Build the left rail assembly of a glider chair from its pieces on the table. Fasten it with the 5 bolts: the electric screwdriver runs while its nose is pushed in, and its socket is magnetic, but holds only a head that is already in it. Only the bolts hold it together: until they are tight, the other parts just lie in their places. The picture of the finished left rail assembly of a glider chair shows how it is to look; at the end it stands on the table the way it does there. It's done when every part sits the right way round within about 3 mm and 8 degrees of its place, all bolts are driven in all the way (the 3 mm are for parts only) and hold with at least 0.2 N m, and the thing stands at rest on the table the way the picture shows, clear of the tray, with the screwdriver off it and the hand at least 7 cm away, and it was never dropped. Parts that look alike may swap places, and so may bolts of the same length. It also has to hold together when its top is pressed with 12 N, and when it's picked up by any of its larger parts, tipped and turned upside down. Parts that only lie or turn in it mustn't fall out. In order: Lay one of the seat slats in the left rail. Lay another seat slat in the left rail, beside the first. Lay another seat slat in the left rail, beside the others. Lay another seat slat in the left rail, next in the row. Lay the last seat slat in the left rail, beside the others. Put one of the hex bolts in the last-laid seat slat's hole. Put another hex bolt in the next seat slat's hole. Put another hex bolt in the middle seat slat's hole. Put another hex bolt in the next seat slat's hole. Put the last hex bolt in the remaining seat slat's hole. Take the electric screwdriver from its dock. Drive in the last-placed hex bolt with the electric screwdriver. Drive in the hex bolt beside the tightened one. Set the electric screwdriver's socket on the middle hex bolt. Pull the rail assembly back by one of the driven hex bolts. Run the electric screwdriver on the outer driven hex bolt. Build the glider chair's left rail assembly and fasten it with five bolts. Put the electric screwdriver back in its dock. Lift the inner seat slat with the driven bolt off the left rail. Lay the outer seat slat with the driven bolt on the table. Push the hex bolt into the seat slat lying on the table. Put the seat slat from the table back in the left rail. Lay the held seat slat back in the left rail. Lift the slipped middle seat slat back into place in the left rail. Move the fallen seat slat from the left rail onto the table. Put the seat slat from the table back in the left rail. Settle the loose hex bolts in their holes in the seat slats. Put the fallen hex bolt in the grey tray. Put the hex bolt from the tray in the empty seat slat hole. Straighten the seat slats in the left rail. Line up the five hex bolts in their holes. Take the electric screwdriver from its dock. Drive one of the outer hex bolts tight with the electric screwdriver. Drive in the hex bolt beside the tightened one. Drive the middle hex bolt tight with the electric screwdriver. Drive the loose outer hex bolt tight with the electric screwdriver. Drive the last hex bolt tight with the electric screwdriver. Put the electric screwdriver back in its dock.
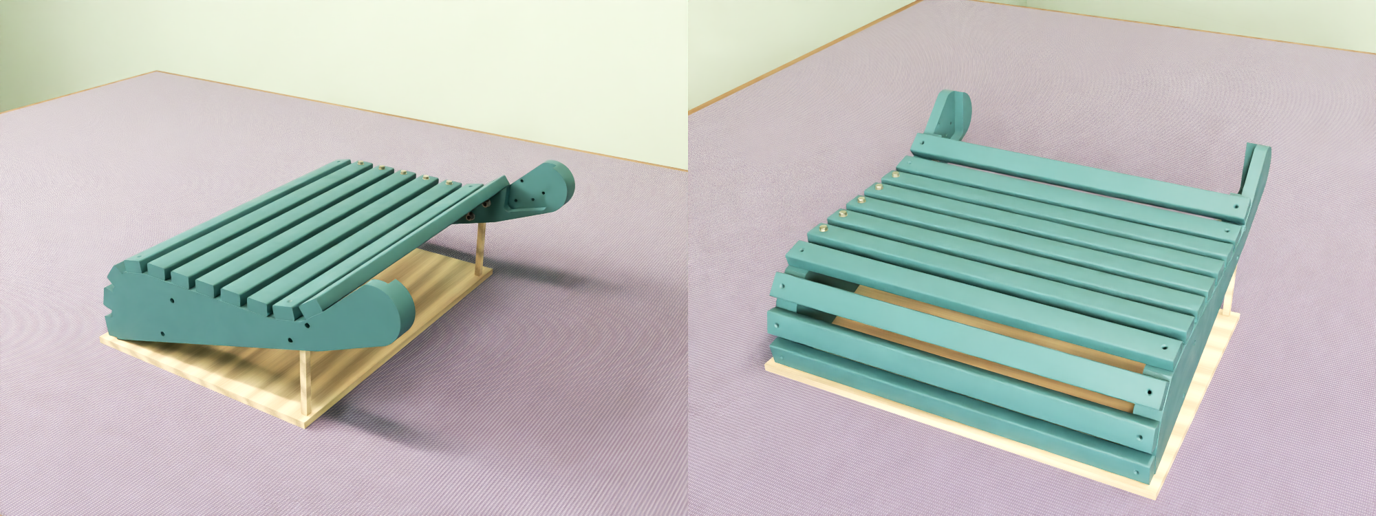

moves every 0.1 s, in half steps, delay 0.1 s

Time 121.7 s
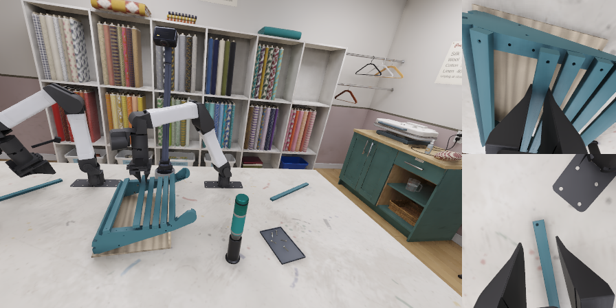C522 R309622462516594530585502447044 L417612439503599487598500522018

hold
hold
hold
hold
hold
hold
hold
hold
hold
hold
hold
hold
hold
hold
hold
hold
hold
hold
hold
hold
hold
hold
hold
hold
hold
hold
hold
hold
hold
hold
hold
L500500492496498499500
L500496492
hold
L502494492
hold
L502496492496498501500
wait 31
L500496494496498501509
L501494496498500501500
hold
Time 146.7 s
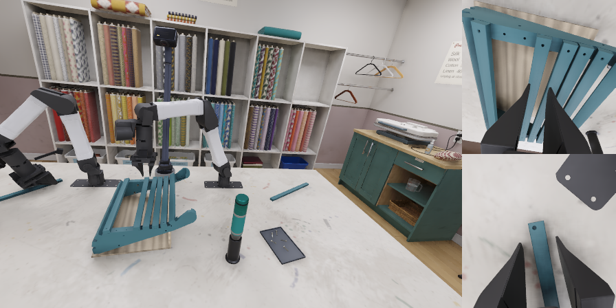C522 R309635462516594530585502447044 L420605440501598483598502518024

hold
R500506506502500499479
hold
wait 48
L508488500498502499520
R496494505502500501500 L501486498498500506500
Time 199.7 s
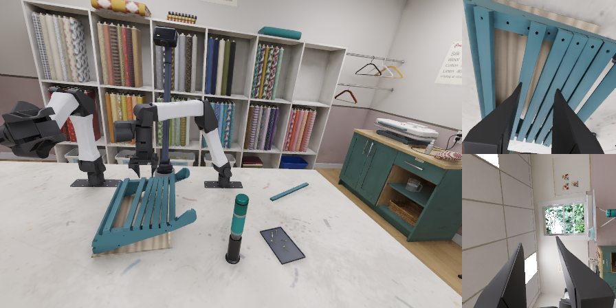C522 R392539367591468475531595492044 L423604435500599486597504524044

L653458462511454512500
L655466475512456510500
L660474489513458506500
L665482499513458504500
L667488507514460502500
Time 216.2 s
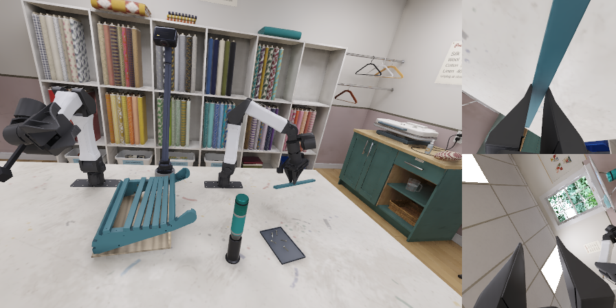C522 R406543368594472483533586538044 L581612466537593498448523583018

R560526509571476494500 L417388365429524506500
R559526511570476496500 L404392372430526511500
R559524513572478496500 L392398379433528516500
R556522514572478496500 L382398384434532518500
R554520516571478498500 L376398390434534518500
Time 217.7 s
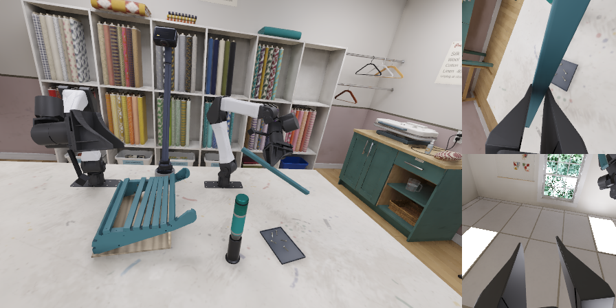C522 R428550380598480496509525596044 L537575426503561421473577558018

R551514540573480507500 L327416486452552521500
R550512542572480509500 L327420499453552524500
R550510542572480509500 L329426514457552527500
R550506544572482511500 L331432527460552530500
R550506544572482511500 L335438543466550532500
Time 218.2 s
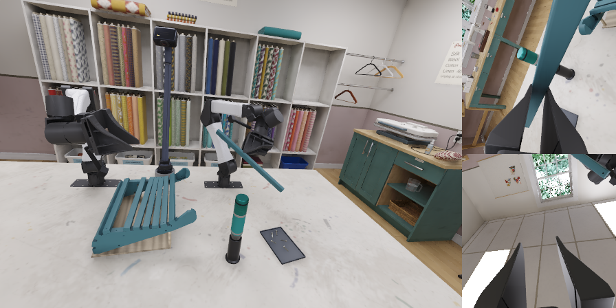C522 R436551388599484502497494600044 L509564424476541412480587546018

R547506545573482513500 L343440552471548535500
R545504547573482515500 L370446551478540533500
R543504546573482515500 L399454545483532530500
R540502547572484517500 L435464531
R540500547572484517500 L464474516493512517500
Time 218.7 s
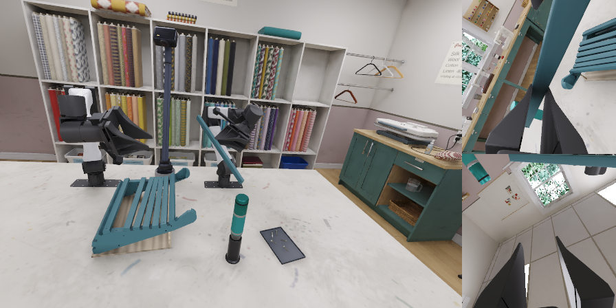C522 R443551396599488509487462592044 L483557431449523417478590538018

R538500547572484519500
R536496546572484519500
R536496546571484521500
R536496548570484523500
R535496550572484523500
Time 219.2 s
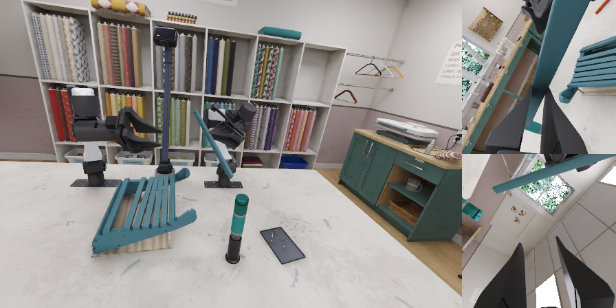C522 R448550405598492515483434573044 L479554433445518419474589537018

R537494552572484525500
R535494552571486527500
R533492551569486527500
R531492551569486529500
R531492551569486529500
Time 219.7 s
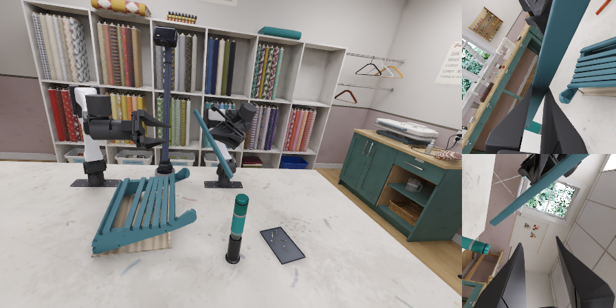C522 R452549415597496523485413547044 L480554433445518418474589537018

R530492548568486531500
R531490549568486532500
R531490549568486532500
R531490551567486534500
R529490550566488536500
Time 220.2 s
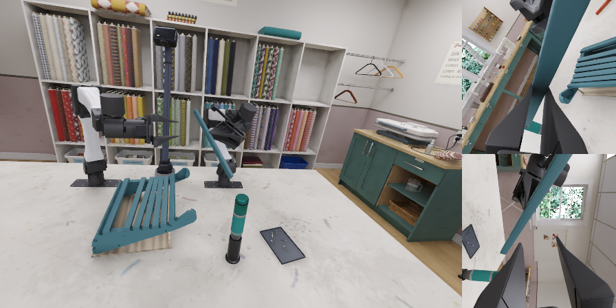C522 R456547424595500531495402517044 L480554433445518418474589537018

R530490548566488538500
R530490548566490538500
R530490546565490540500
R529492544563492540500
R529494542561492541500
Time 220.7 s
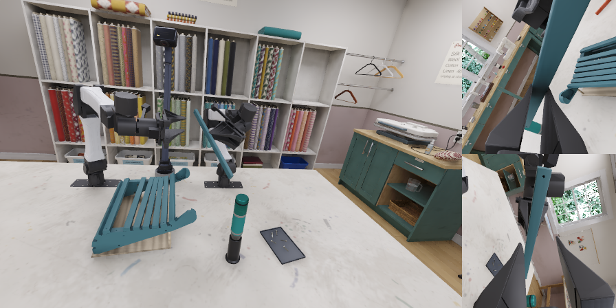C522 R459544433592505539511401487044 L480554433445518418474589537018

R528494533554494537500
R526494526545496532500
R521498514534498525500
hold
R513502500517502513500
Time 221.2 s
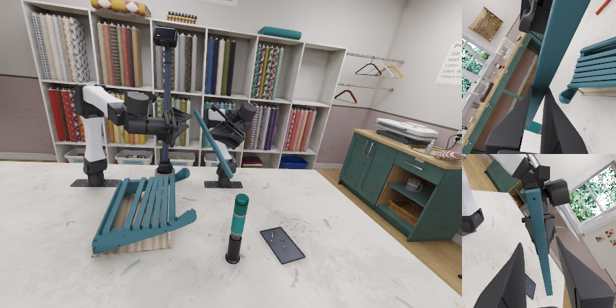C522 R462543440588509546527411464044 L479554433445518419474589538018

hold
hold
R511502497
hold
hold
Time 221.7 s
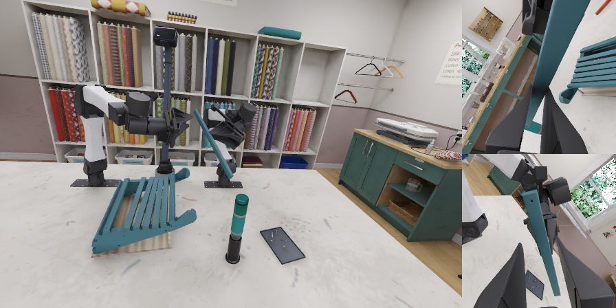C522 R463543440588510546531414459044 L479554433445518419474589538018

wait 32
R511502497
R516498501500502500500
R526496504497502495500
R538494511
R551494519495500494500
R556494521
R555492518
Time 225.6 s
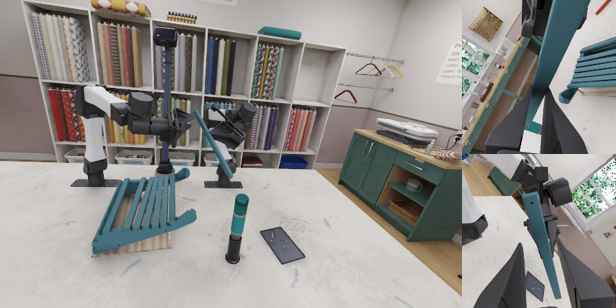C522 R465543442588509547531414459044 L479554433445518419474589538018

R544492513
R535492508497504495500
hold
hold
hold
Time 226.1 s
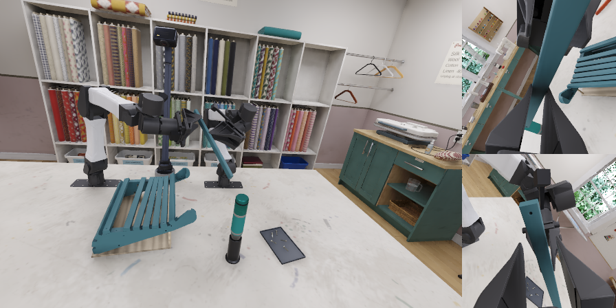C522 R470543445588509547530413461044 L479554433445518419474589538018

R514494496499502496500
hold
R511494497499500496460
R511496497499500498460
R511496497499500498472
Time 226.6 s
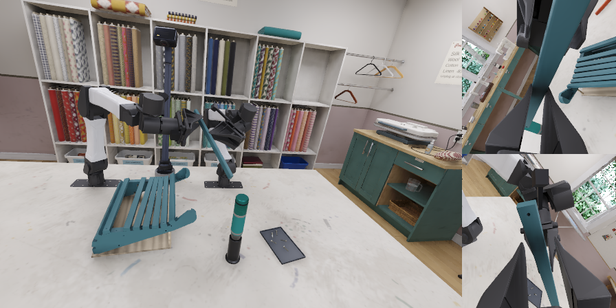C522 R471543445588509546529413461028 L479554433445518419474589538018

hold
hold
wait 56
L495498503496504501526
R511490497497502495500 L495500503498504501500
R509486498496502493500 L498502501499502502500
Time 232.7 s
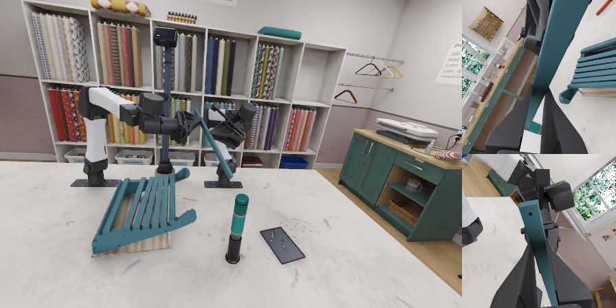C522 R471543445588509547529413461018 L480554433445518418473589538022

R509482498495502490500 L499498504500502500500
L502494509500500500500
L508492515501500498500
R506482502 L512490524
R498480506494500492500 L519486535
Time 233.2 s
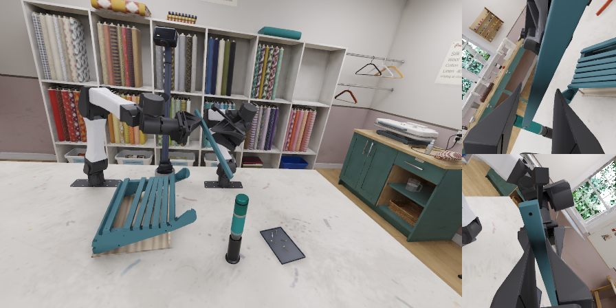C522 R471543445588508546529413461018 L480554433446518418473589537044

R490480512493500496500 L519482543498504499500
R488490519488504499500 L516484546
R483506528482506505500 L509488547
R479526536471512512500 L502490542499510504500
R471544542463514520500 L499492537
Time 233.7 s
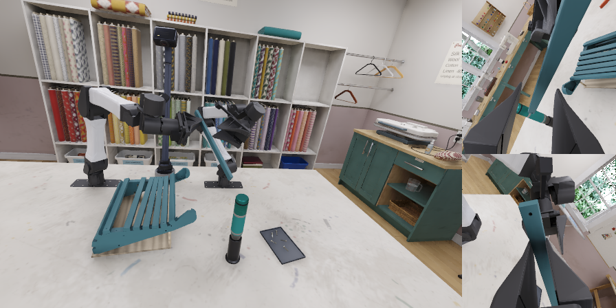C522 R471544445589511545530412462018 L486552437449519416473589536044

R462564537457516527500 L506500523501508496500
R457584527452518534500 L522512504510504488470
R452602515450518542500 L544524478517504478500
R448612506450516548500 L566538453525504466500
R440616499452514550500 L585556431531504457500
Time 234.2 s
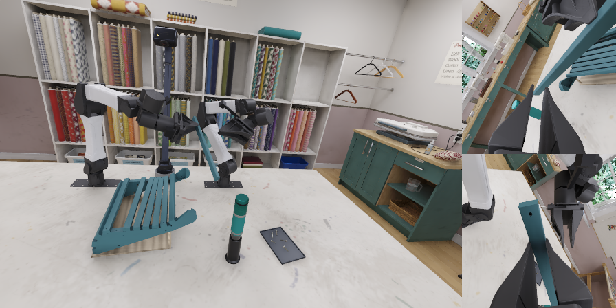C522 R467552450589530535539411477018 L490552438447522418475588540014

R431616494451512552500 L597572418537504451500
R418614488453510553500 L605584412541506445500
R409610484453508555500 L614596409542506443500
R402608479454506555500 L618606412540508441500
R395606473456504558500 L619616416540508441500
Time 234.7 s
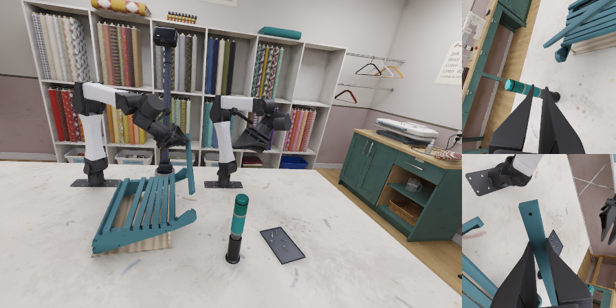C522 R458569449579558520560420492018 L505562424451548427493581558014

R390604470458502558500 L615624419540510441500
R384600468460500559500 L613628421540512441500
R378596468462498560500 L612628423540516441500
R372590468464496560500 L612630425540518441500
R366584465465494561500 L608632430540520443500
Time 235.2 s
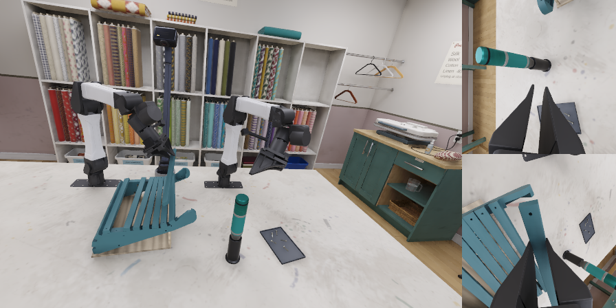C522 R444584445559580506580441505018 L521580411462573443515565574014

R361578463467492561500 L605634435540520443500
R358574464467490563500 L599638440539522445500
R356568464469488564500 L594642442539524445500
R356562464471486562500 L591642446539524447500
R361556463472486560500 L589646447539526447500
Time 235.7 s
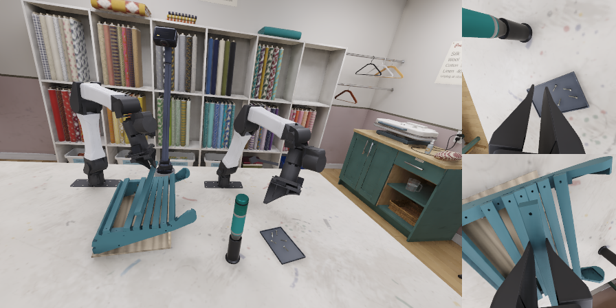C522 R426597440532595495594469514018 L535601400477591464537542583014

R381550465475488549500 L585644452538526449500
R407548468479490537500 L581638459537526451500
R436544477482492524500 L572616469532524455500
R461542482 L561592478526522462500
R479534486 L546560486
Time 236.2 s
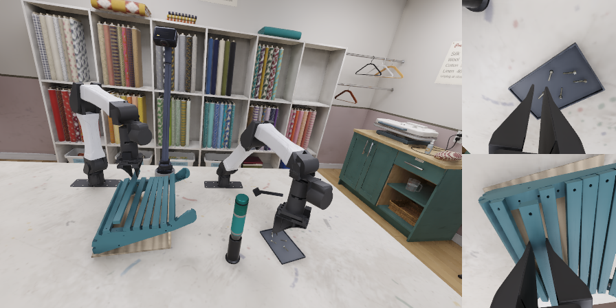C522 R410607436508599487598495521018 L546624393495599485554515583014

R496526484
L524516490
hold
R504502487
hold
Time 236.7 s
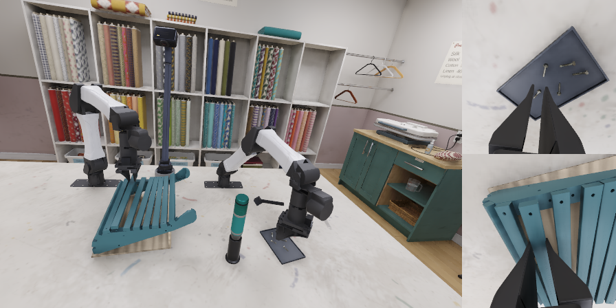C522 R409611436505599486598498522018 L550628393503600491558505581014

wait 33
R500498492494498498500
R502502494498496501500
R501504496499496502500
R501506496499494502500
R500506494
hold
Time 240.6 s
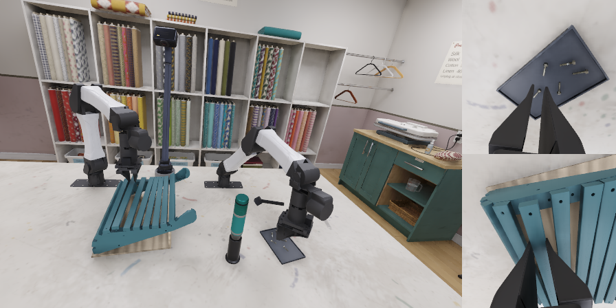C522 R409611436506599486597498523018 L550628393504600491559505581014

R500506494499496502500
hold
hold
hold
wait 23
R501504496499498502509
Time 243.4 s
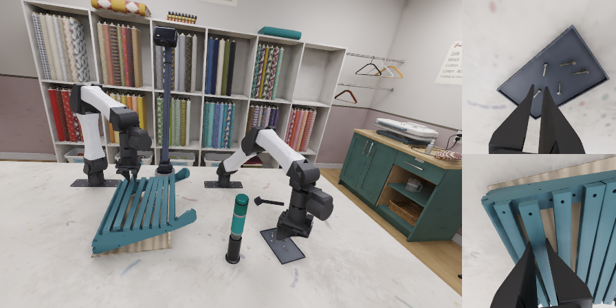C522 R409611436506599486597498524018 L550628393504600491559505581014

R503500497498500499500
R502498499
hold
R501502498500500500509
R501510498503500503500
R501518498504500507500
R501522498506500508500
R500528500507500510500
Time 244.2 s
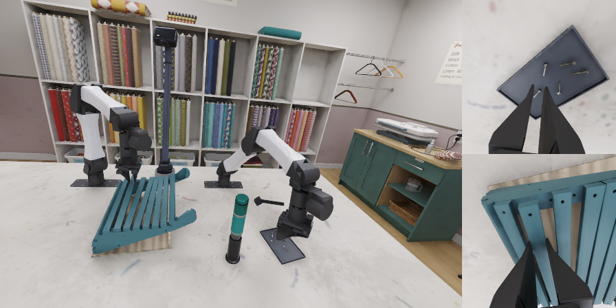C522 R409612436505599486597498524019 L550628393504600491559505581014

R500526500507500510500
R500522500
hold
R501512498503500505500
hold
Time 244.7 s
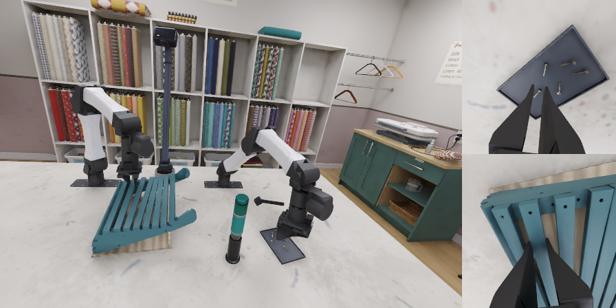C522 R408615436501599489597502524019 L550628392504600491559505581014

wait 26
R501510498501500502515
R500506500501500502505
R496500499499500502497
R492498500
R492498500
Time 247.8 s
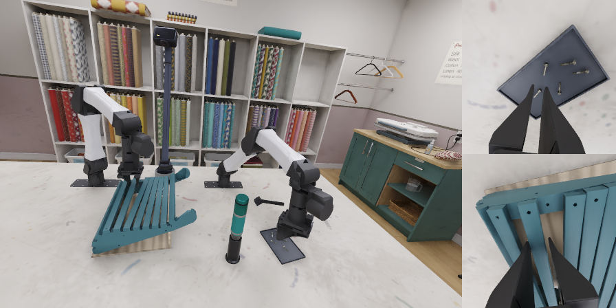C522 R410615436503599489597500524027 L550628392504600491559505581014

R492488500496500499497
R492472500492500493500
R490458499487500486500
R490446499485500481500
R488440499483500478500
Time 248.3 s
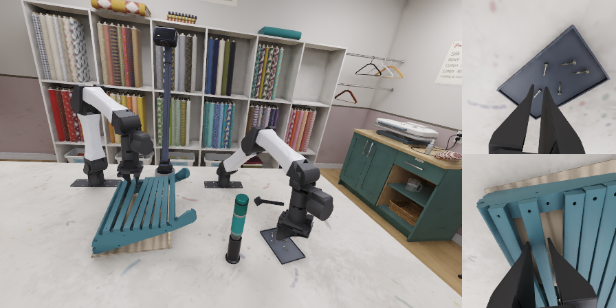C522 R410613436505599488597498524024 L550628392504600491559505581014

R487442500485500481500
R487458500487500486500
R489472501
R489484501
hold
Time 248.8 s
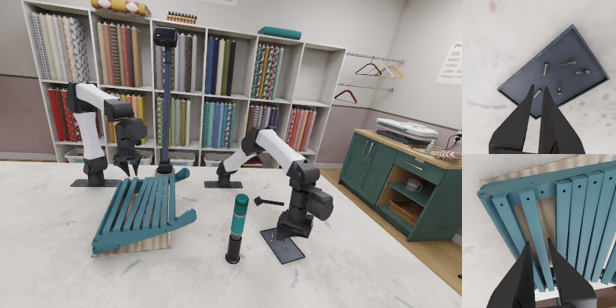C522 R409604436517597480596488524024 L550628392504600491559505581014

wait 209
L500518500504502499500
L495528509508502502500
L491542516513504504500
L488558526519504508500
L487570530524504509500
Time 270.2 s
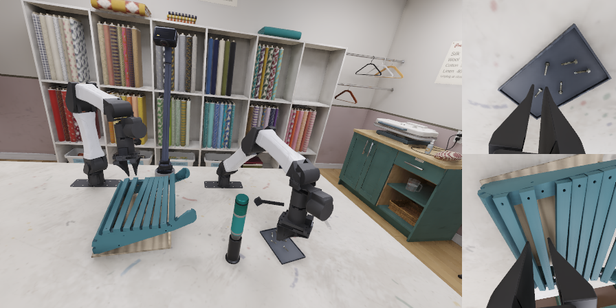C522 R409604436517596480596488524024 L550628392504600491559505581014

L487576531526504512500
L487568530
L488552526519502508500
L492536519513502506500
hold
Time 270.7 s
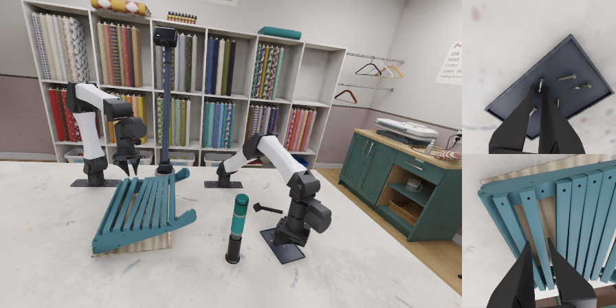C522 R409604436517596480596488524024 L549636395500600499559501581014

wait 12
L494526513
L496522505506500502500
L498520501505500504486
hold
hold
L499520502506500502500
hold
hold
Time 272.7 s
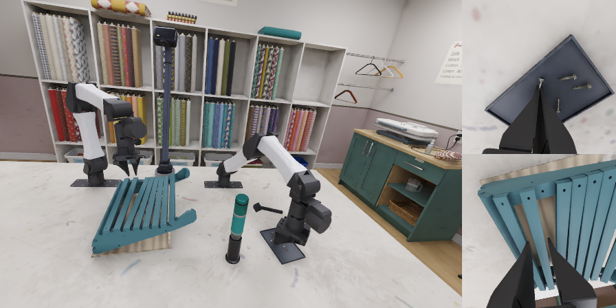C522 R409604436517596480596488524024 L549636394500600499559501581001

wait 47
R498496499498500499497 L499514502504500501500
R522494496500502494509 L501488496500500500500
R550492492501504484497 L501458490494500498500
R587490482500506473500 L493432488492498500500
R625486472497510460500 L475410486491498502500
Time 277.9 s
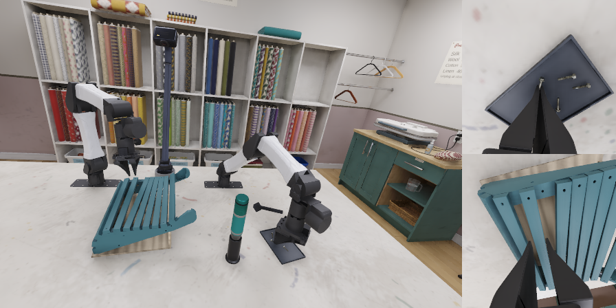C522 R410604436517596480596487524018 L549635394500600499559501581001

R657480461496514449497 L441404495491496510500
R678474456495516440500 L405404503491494518500
R685466452496516434500 L372400504486494525500
R689460447498518430500 L349402503485492531500
R689454447498516430500 L338410513485492537500
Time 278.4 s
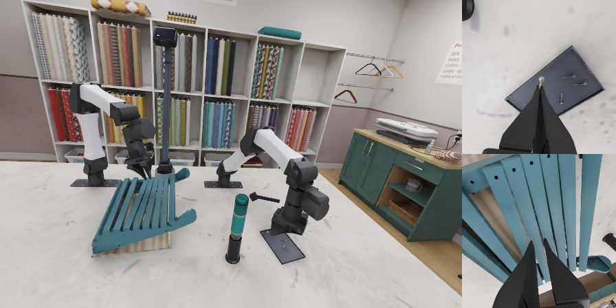C522 R429604431535591477593468518015 L541624393496600494558507581001

R687450445498516429500 L336416518486490540500
R687444447498514429504 L338422527488488542500
R682440447498512429500 L340422534489488543500
R680438447499512427500 L342422541489488543500
R678436448501510427500 L345422546491488543500
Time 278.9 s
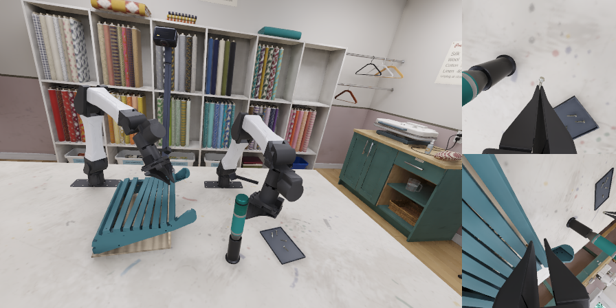C522 R454600423559576473581442511015 L516612398477597489553522582001

R670438448500508429504 L349426552493490544500
R659440449501506432497 L359430552494490542500
R636442457501504440500 L382440547495490538500
R608446467500502450500 L408450537497492532500
R577452479 L437464523
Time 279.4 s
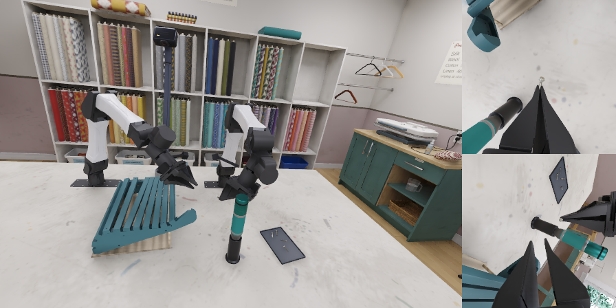C522 R476596415577556469561421506015 L494602407459590487545533583001

hold
hold
R528474498500498485500
hold
hold
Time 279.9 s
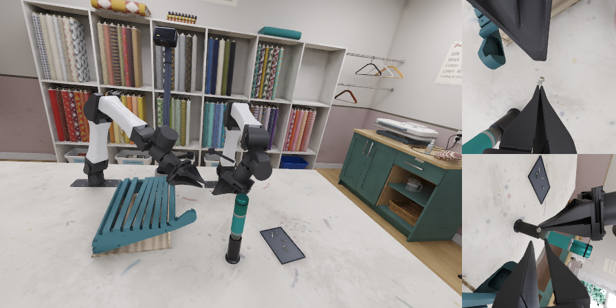C522 R481592413582548468552415506015 L489600409453587486541536584001

hold
hold
hold
R516492501
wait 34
R519496499
R523498499
R530506496
R540512491
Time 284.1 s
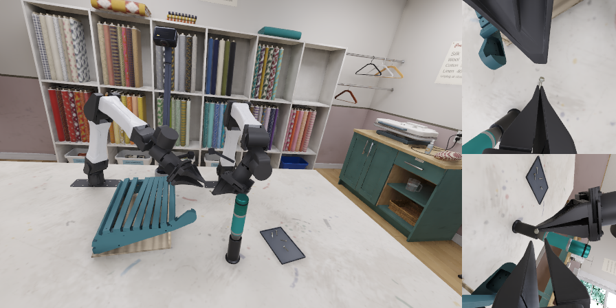C522 R482592413582547468551414506015 L489600409453587486541536584001

R545516488
R548516487
R543512488
R538504492500500494500
hold
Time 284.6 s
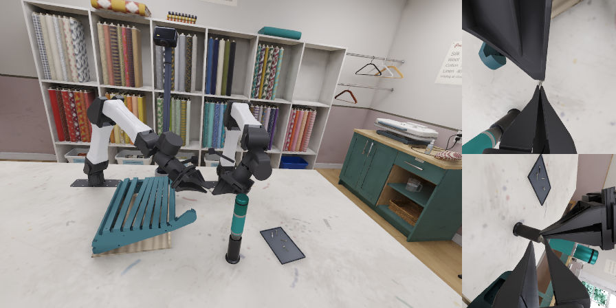C522 R486596410582548469552415506015 L489600409453587486541536584001

hold
hold
hold
R518494497
R518494497499500496485
